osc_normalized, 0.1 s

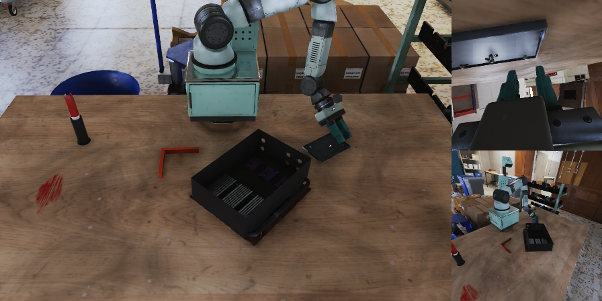R 175 436 42, 63 49 -60, -62 79 -1, 28. Camera 1176 1 897, -74 1 -67, 1 100 0

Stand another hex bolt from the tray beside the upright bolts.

[0.001, 0.001, 0.002, 0.002, -0.003, 0.010, 0.41]
